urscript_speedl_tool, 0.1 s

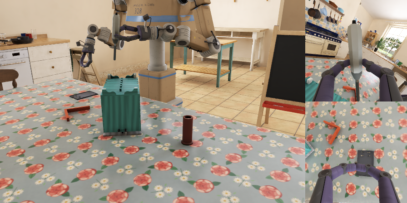R -418 309 1501, -22 89 -40, -73 11 67, 0, tips 0 -7 129, 0 5 130. L -156 83 1137, -96 -3 -27, -23 -46 86, 23, tips 0 20 145, 0 -19 146. Base. Camera 494, 0 33 94, 100 1 0

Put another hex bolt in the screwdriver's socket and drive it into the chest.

speedl(in_tool([0.095, -0.090, -0.038, -0.01, 0.28, -1.03]), a=5) # right
rq_move(255) # right
set_thumb([0.000, 0.000, 0.000]) # right
set_index([0.000, 0.000, 0.000]) # right
speedl(in_tool([-0.081, 0.030, 0.126, 0.05, 0.12, -0.64]), a=5) # left
rq_move(238) # left
set_thumb([0.000, 0.000, 0.000]) # left
set_index([0.000, 0.000, 0.000]) # left
set_base([0.000, 0.000, 0.00])
